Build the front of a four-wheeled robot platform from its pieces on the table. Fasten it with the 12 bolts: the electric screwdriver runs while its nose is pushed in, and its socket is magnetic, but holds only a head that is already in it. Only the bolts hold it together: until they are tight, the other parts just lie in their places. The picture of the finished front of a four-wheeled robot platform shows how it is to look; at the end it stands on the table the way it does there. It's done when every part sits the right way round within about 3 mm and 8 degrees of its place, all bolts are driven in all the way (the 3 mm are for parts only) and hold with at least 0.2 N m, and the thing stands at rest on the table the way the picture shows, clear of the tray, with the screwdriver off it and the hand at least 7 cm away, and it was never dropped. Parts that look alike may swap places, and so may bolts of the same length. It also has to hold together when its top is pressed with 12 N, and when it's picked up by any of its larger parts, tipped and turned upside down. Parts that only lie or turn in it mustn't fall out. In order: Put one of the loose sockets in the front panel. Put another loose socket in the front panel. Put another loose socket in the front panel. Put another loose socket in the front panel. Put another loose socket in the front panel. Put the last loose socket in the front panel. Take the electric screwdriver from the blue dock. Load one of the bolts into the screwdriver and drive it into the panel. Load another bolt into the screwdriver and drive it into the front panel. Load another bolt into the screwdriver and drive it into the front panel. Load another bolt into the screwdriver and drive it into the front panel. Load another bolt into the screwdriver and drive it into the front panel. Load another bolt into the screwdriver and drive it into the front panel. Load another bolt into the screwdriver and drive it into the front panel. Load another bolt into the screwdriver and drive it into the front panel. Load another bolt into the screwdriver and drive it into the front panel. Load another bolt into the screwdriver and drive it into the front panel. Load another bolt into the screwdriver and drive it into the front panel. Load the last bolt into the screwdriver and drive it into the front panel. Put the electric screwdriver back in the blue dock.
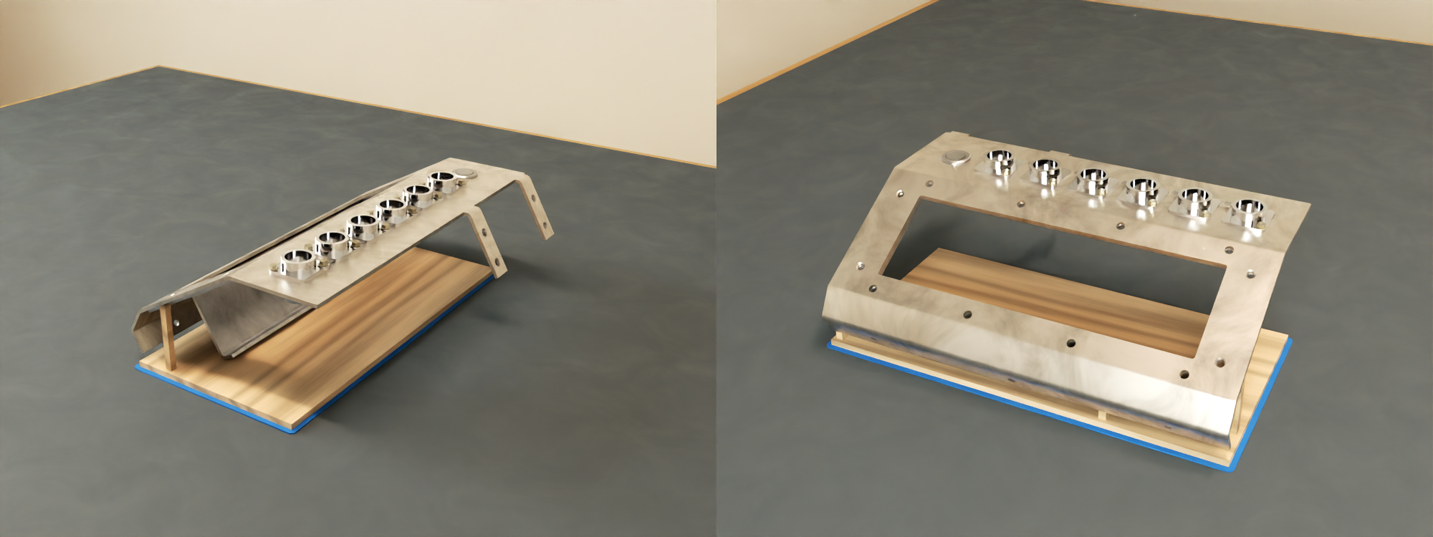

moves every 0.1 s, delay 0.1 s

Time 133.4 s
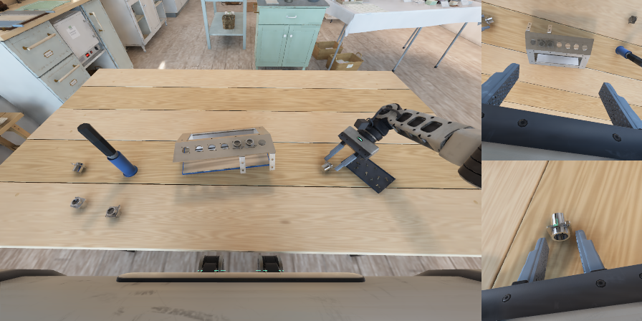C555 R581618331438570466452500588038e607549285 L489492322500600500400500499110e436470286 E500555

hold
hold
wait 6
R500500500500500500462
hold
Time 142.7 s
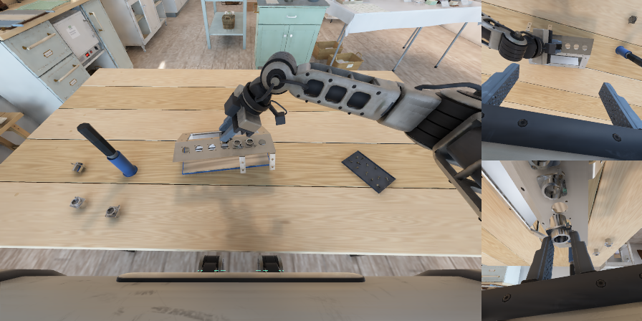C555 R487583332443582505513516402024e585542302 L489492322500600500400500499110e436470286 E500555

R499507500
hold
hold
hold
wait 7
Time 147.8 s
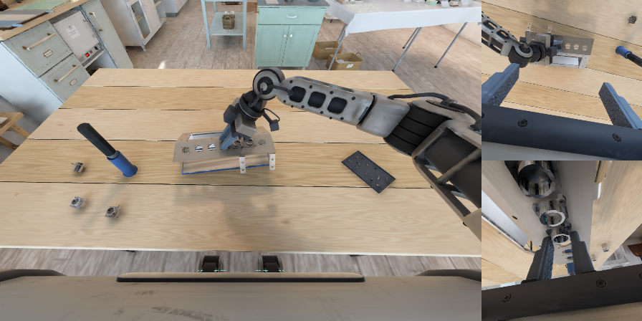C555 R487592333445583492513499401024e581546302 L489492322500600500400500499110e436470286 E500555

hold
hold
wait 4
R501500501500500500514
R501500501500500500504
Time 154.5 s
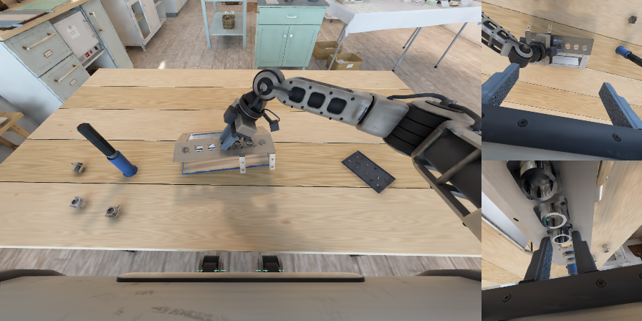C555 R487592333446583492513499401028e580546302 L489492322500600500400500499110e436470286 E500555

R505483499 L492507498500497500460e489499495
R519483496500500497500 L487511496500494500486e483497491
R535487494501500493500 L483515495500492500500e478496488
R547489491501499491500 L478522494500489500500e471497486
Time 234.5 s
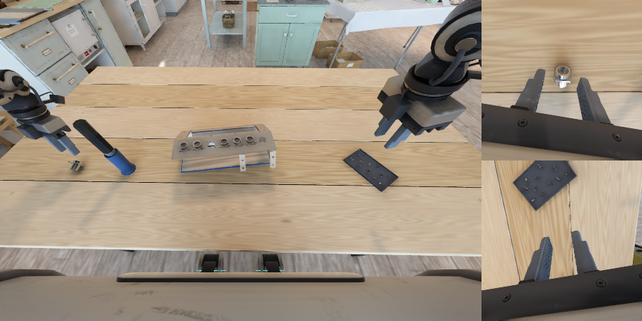C555 R586568315521598503514500401028e626522264 L359604333496599485596500473038e385532276 E500555

L501517497500492500500
L500516498500493500500
L500513499
L500511499
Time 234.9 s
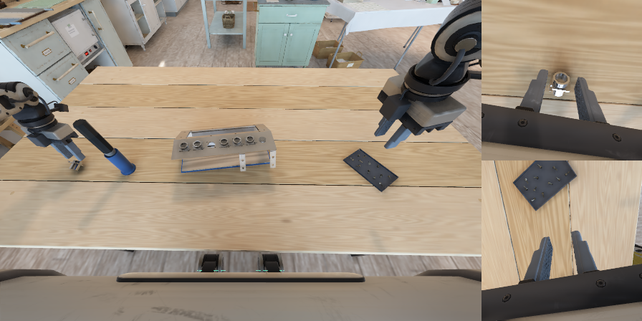C555 R586568315521598503514500401028e626522264 L359612332498599484599499484038e387536278 E500555

L500510499
L500508499
L500504499
hold
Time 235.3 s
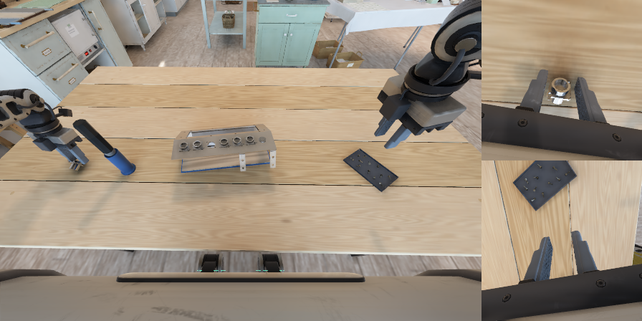C555 R586568315521598503514500401028e626522264 L359615332498599484599499483038e388537278 E500555

hold
hold
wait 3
L500500500500500500462
hold
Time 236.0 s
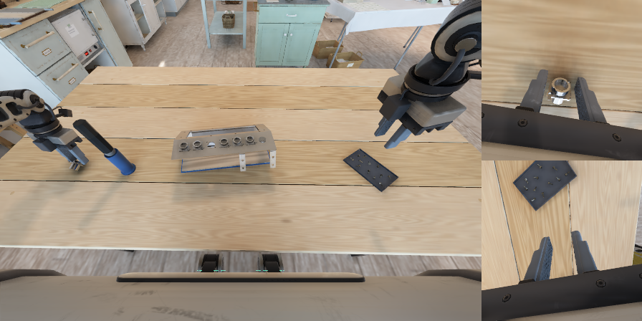C555 R586568315521598503514500401028e626522264 L359615332498599484599499483024e387537278 E500555

hold
hold
hold
L500493500
L500485500e495488497
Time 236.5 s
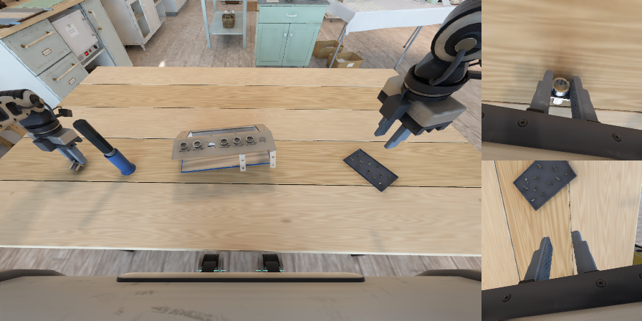C555 R586568315521598503514500401028e626522264 L359615332498599484599499483024e387537278 E500555

L500480500
L500481500
L500488500
hold
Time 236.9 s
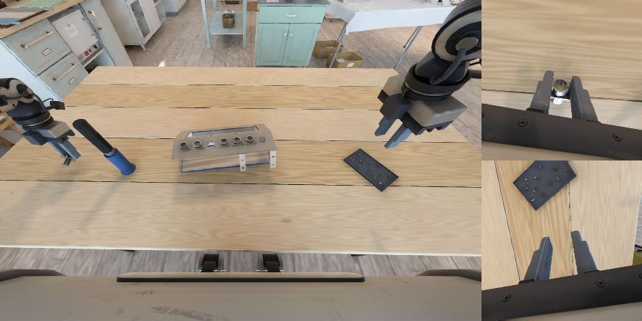C555 R586567315521598503514500401028e626522264 L359607332498599485599500483024e385532276 E500555

hold
hold
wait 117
L504499499503502496500
L508499498506505492500
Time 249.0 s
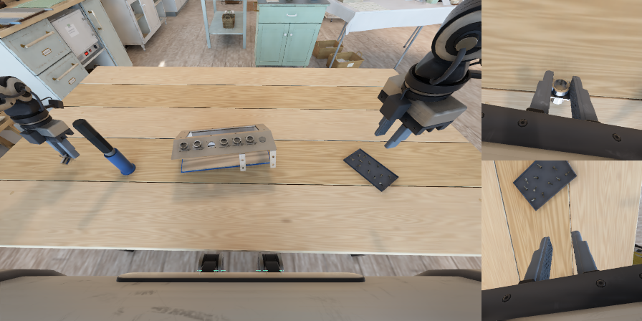C555 R586567315521598503514500401028e626522264 L359607332498599484599499483024e385532276 E500555

L510499498510508488500
L512499499514510484500
L514499500518512482500
L515498500520513481500
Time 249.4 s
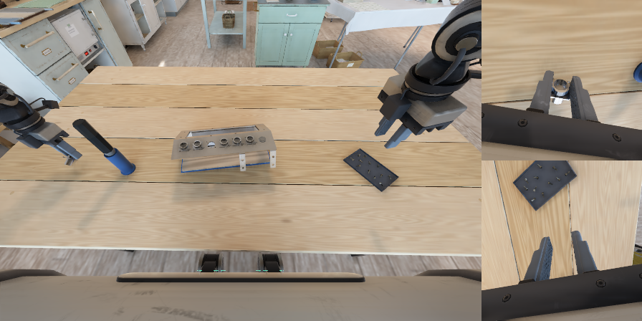C555 R586567315521598503514500401028e626522264 L363607331514599498595486472024e380531268 E500555

L514497500522513481500
L514496500523512482500
L514496500524511484500
L514495500525511485500
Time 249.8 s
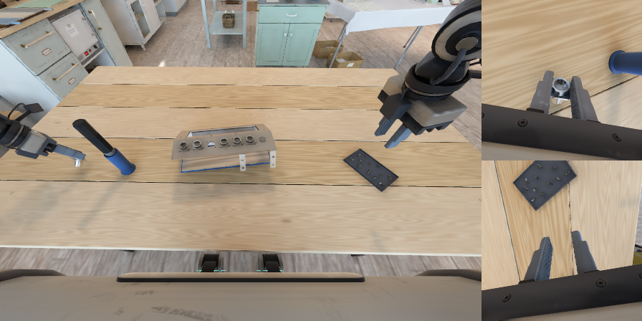C555 R586567315521598503514500401028e626522264 L370605331544586526580475446024e376533255 E500555

L513494500526510486500
L512494500527509486500
L512495499528507487500
L512496499528506488500
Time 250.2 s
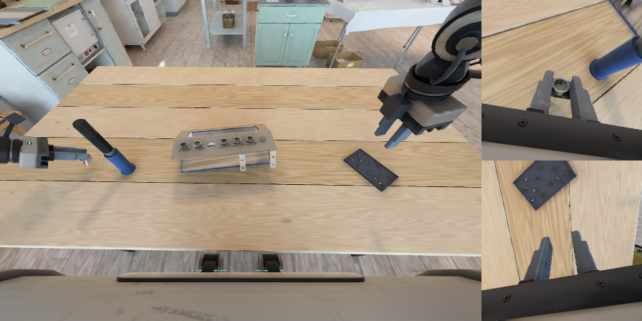C555 R586567315521598503514500401028e626522264 L375604331562564545569483429024e375536252 E500555

L511499498523504491500
L509504498517503494500
L506511498510502497500
L504515499
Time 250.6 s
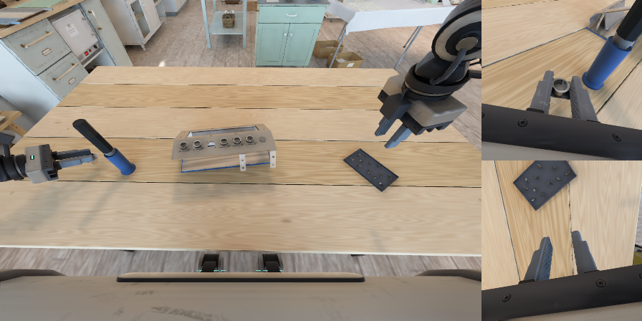C555 R586567315521598503514500401028e626522264 L379604330572537558563500422024e377543251 E500555

L502512500500500499500
L501507501
L500505500
L500504500
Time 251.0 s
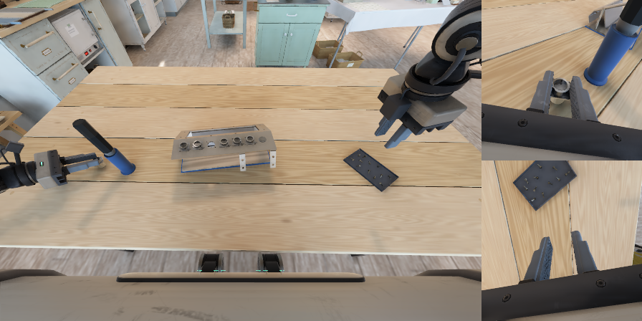C555 R586567315521598503514500401028e626522264 L380609330573534559562501422024e379549254 E500555

L500502500
hold
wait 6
L500500500
L500500500500500501520
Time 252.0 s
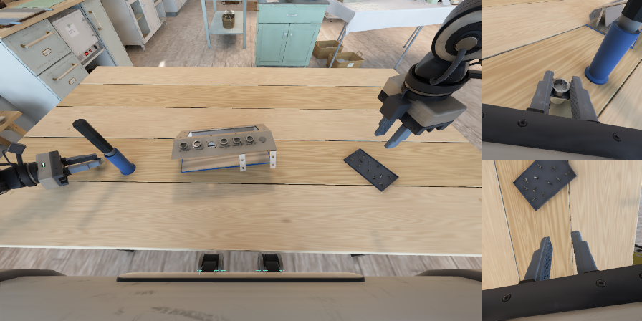C555 R586567315521598503514500401028e626522264 L380609330573534559562501422024e379549254 E500555

hold
L500499500500500500500
hold
hold
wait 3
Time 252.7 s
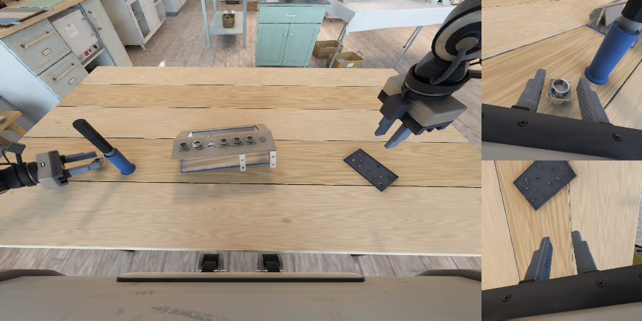C555 R586567315521598503514500401028e626522264 L380609330573534559562502422044e379548254 E500555

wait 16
L499499499
L493493495
L489487491499500502512
L491483492495501509500
L495483496490502517500
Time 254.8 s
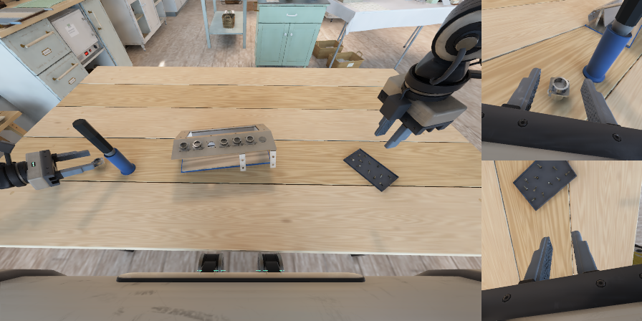C555 R586567315521598503514500401028e626522264 L377605328572540557562503421056e376542250 E500555

L499483499486503524500
L501485500485504527500
L500485500484504528500
L499486500483505528500
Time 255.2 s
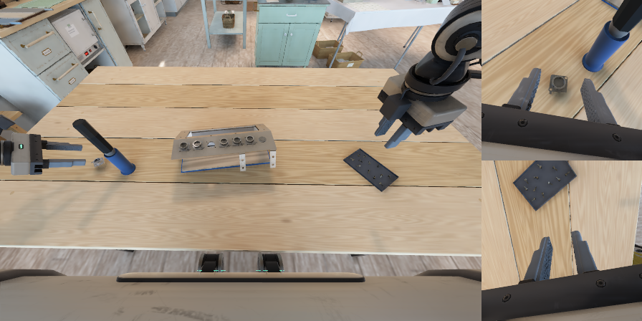C555 R586567315521598503514500401028e626522264 L377599327556570544556507418056e373531244 E500555

L498487500483505527500
L499490500483505527500
L501496501482505527500
L503502503483505525500
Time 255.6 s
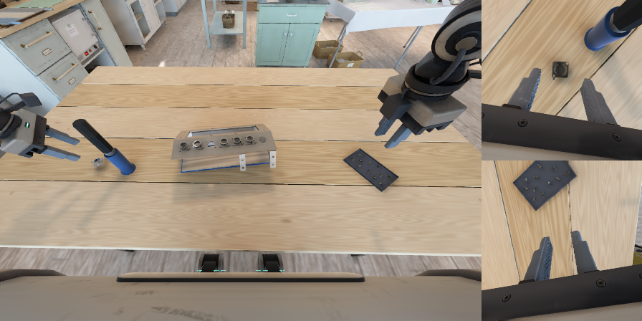C555 R586567315521598503514500401028e626522264 L378593328520597516546505411056e373529248 E500555

L504509505486504519500e508507530
L504515505490503513500
L502519503494502507500
L502519500
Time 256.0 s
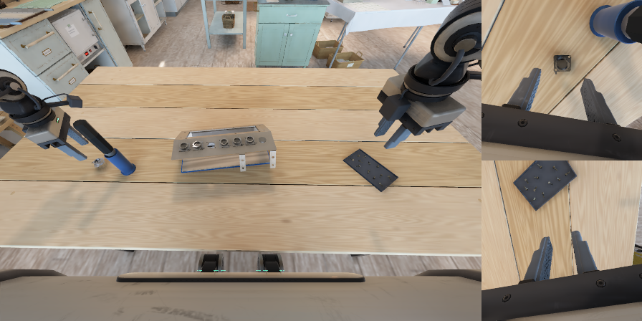C555 R586568315521598503514500401028e626522264 L379598329501600501541500409056e376531257 E500555

L500512499
hold
hold
hold
hold
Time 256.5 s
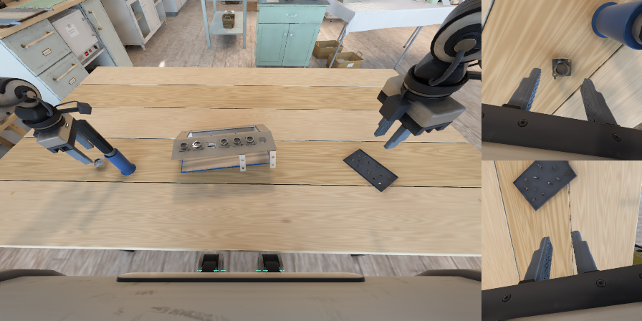C555 R586568315521598503514500401028e626522264 L379602329500600500541500409056e377533259 E500555

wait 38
L500501500500500500482
L500507500
L500515500
L500518500500501500500
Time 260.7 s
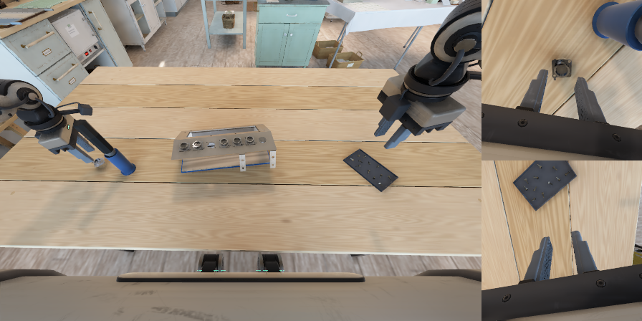C555 R586568315521598503514500401028e626522264 L379605329500600500541500409038e377534259 E500555

L500516500
L500514499
L499512499
L499507500
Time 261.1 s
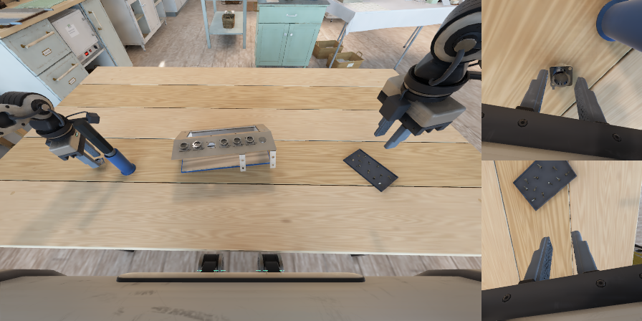C555 R586568315521598503514500401028e626522264 L379611329500600500540500408038e377536260 E500555

hold
hold
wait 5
L500500500500500500462
hold
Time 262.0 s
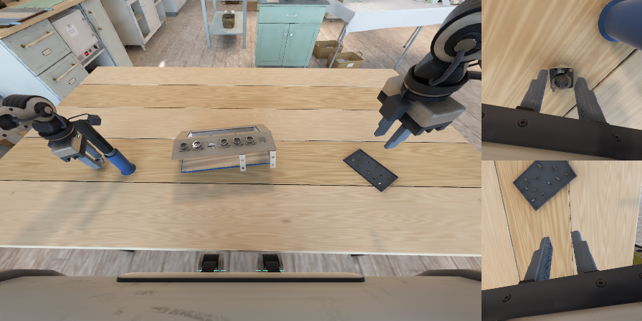C555 R586568315521598503514500401028e626522264 L379612329500600500540500408038e378536260 E500555

hold
hold
L500497500
L500489500
L499482500
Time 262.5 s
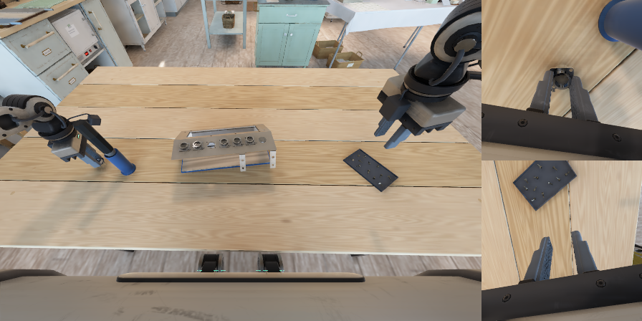C555 R586568315521598503514500401028e626522264 L379612329500600500540500408024e378536260 E500555

L499480500
L500484500
hold
L500498500
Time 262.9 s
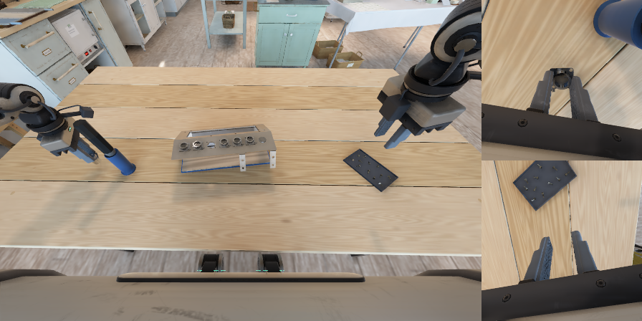C555 R586568315521598503514500401028e626522264 L379604329500600500540500408024e377534259 E500555

hold
hold
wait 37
L500495500
L501485500
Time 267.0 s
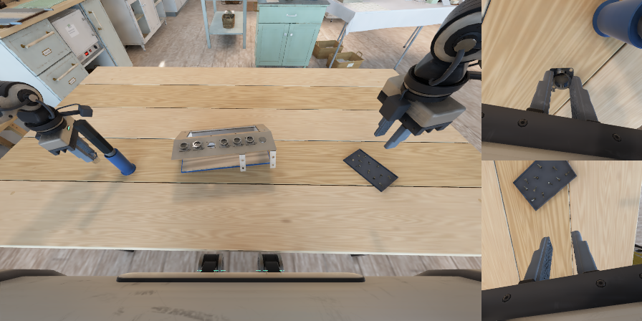C555 R586568315521598503514500401028e626522264 L379604329500600500540500408024e377534259 E500555

L502474501500498500500
L504464501500493500500
L506456501499488500500
L508450500499485500500
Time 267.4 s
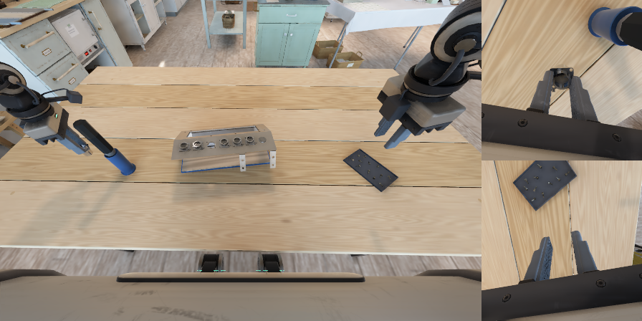C555 R586568315521598503514500401028e626522264 L380592329500600500546500411024e376531258 E500555

L509447500499484500500
L509446500499482500500
L509447501498481501500
L507448501498480501500
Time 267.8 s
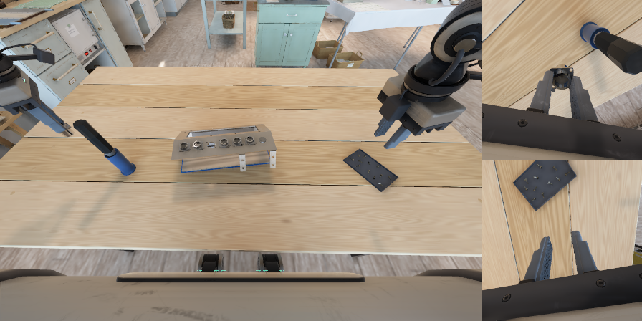C555 R586568315521598503514500401028e626522264 L384569329500600498567499426024e376527259 E500555

L507450501499479501500e506486514
Re500502500 L510454501499479501500
L514460501499480501500e506476511
Re500504500 L525466501498476501500e507467508
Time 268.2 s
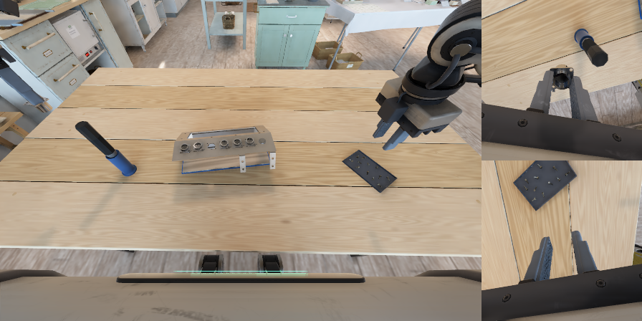C555 R586569315521598503514500401028e626522264 L388549330500600496586498450024e379523265 E500555

L537470501499472502500e509465508
L546482500498471502500e511474511
L552490502499473502500e512475512
L553498502499474502500e514476513
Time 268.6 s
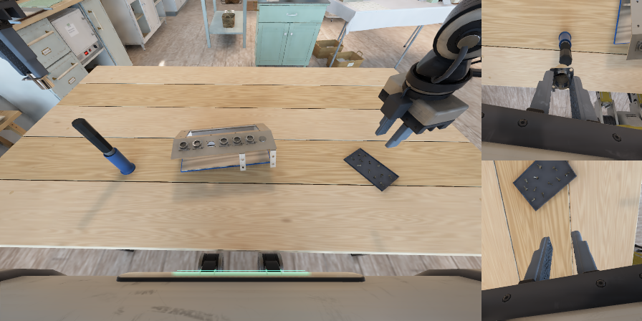C555 R586567315521598503514500401028e626522264 L404537330499600493599500487024e382509269 E500555

L554500502499474502500
L554499502499474502500e518485519
L553499501498474502500
L552499502499475502500
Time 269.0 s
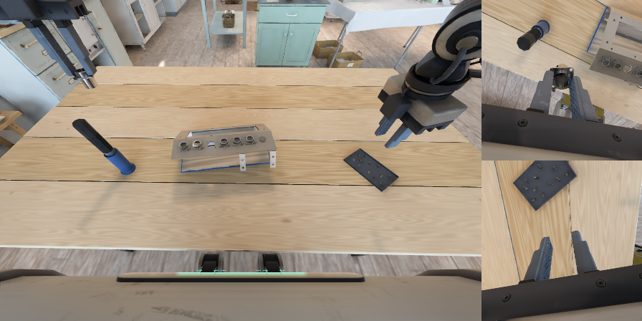C555 R586567315521598503514500401028e626522264 L427537331498600491597504524024e389501276 E500555

L553500503499475502500
L554499502499475502500
L554498500499475503500e533485520
L554501500499475503500
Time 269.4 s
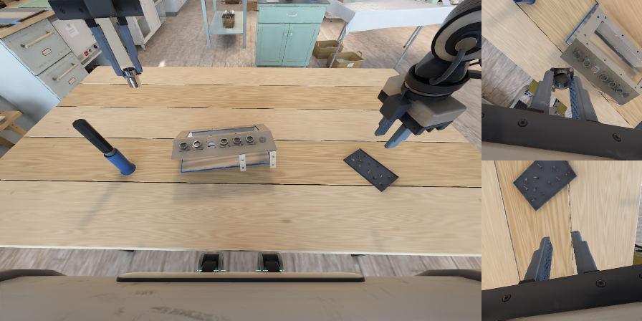C555 R586567315521598503514500401028e626522264 L450537332498599488581509558024e400496286 E500555

L552506500499475503500
L545519500499475503500
L537532500499474504500
L525543499499476504500
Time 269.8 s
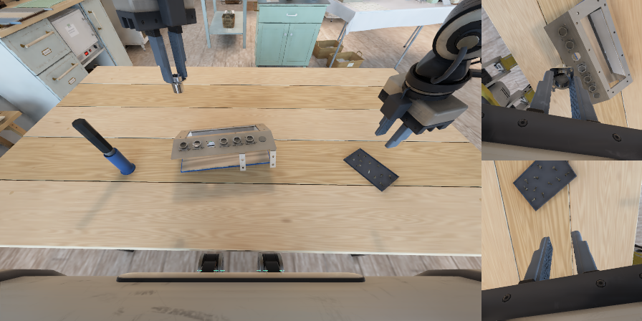C555 R586567315521598503514500401028e626522264 L471542332498599485554514583024e414492294 E500555

L514550499499479503500
L508552500500482502500
L508551501500484502500
L507545501500487502500
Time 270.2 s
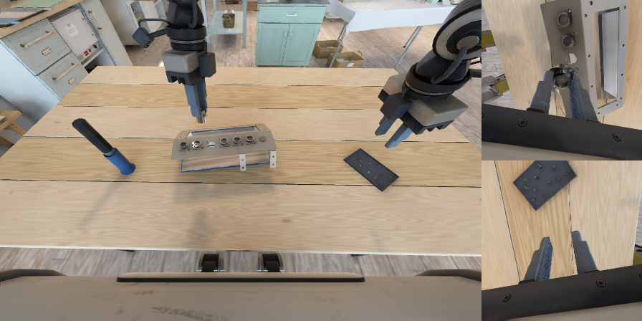C555 R586567315521598503514500401028e626522264 L478566332498599483523517596024e420501301 E500555

L506539500500490502500
L503530500500494501500
L501523500
L500512500
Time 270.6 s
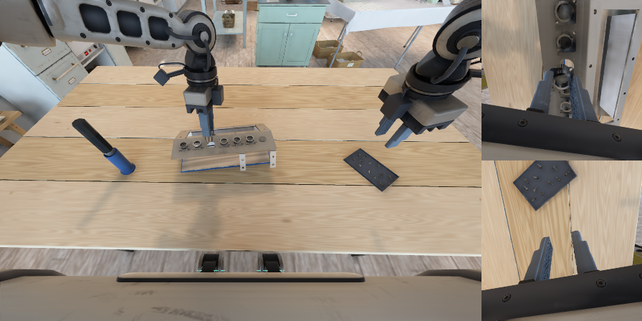C555 R586567315521598503514500401028e626522264 L479580332498598482513518598024e422507303 E500555

L500504500
hold
hold
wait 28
L500502500
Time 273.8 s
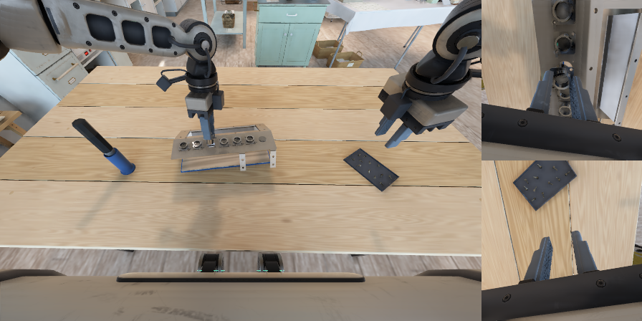C555 R586567315521598503514500401028e626522264 L479581332498598483514518598024e423507303 E500555

L500504500
L500505500
L500505500
L500505500
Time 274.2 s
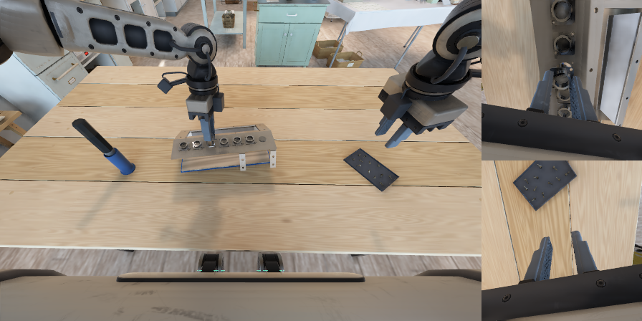C555 R586567315521598503514500401028e626522264 L479583332498598483514518598024e423508303 E500555

L500504501
L500503502
L500501502
L501500502501500500500
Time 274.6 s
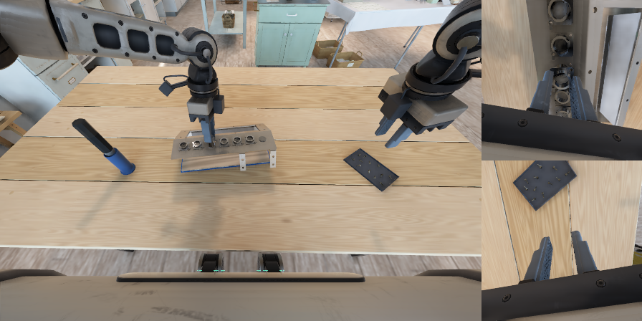C555 R586567315521598503514500401028e626522264 L479585332498598483514518597024e423509304 E500555

L500501502503500500500
L499502500505500500500
L499502500507500499500
L499503500507500499500
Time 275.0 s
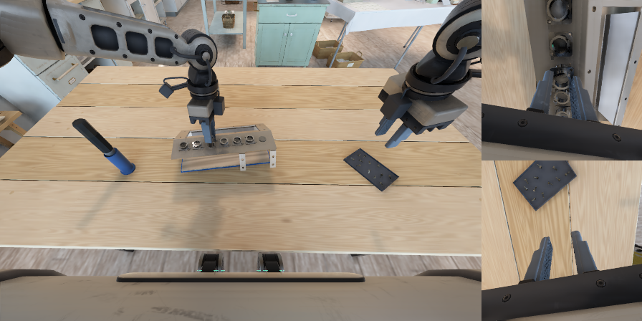C555 R586567315521598503514500401028e626522264 L479585332498599487514513598024e422509304 E500555

L499503499507500499500
L499504499507500499500
L500505499506500499500
L500505500
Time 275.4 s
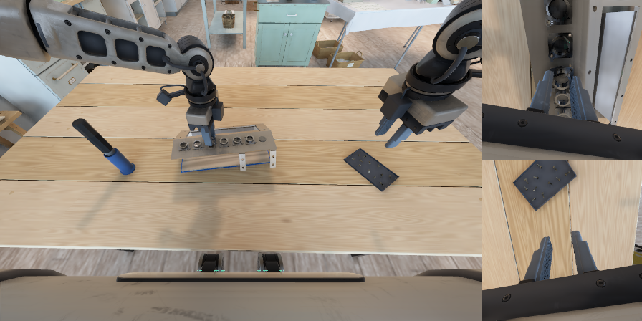C555 R586567315521598503514500401028e626522264 L479587332499600498514502599024e419507302 E500555

L500505500501500500500
L500505500
L500504501
L500503501
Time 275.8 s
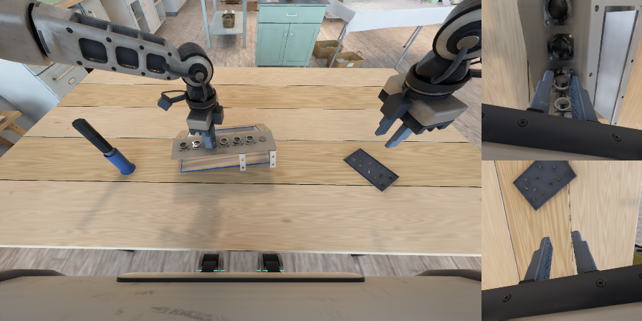C555 R586567315521598503514500401028e626522264 L479589332500600499514501599024e419508302 E500555

hold
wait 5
L500499501
L500499501501500500515
L500499501501500500504
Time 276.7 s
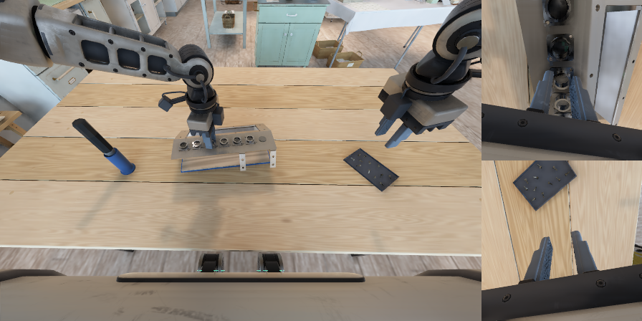C555 R586567315521598503514500401028e626522264 L479590332500600499514501599024e419509302 E500555

hold
hold
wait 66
L500499499
L499491498
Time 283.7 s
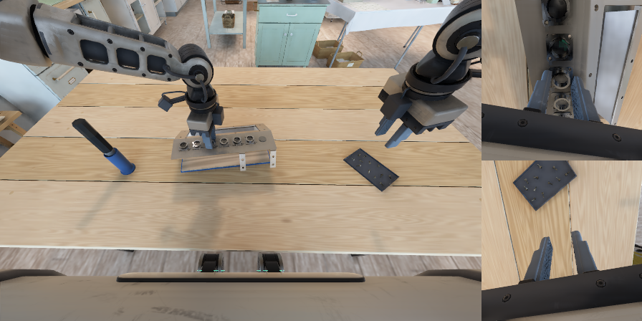C555 R586567315521598503514500401028e626522264 L479589332500600500514500599028e419508302 E500555

L498482496500500500528
L494479485500503500500
L488481473500506500500
L480483466500510500500
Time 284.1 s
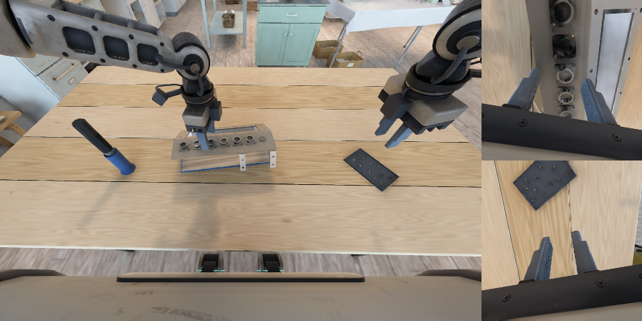C555 R586567315521598503514500401028e626522264 L478583329500600500516500599056e416505300 E500555

L474484466499512500500
L466484475499514500500
L458483485499516500500
L454483492499516500500
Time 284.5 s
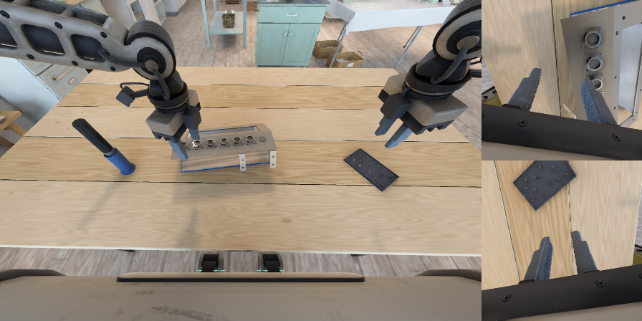C555 R586567315521598503514500401028e626522264 L467576316500600500532500595056e403501291 E500555

L453483495499516500500
L453483496500517500500
L453484498500517501500e473507463
L453484500500517501500
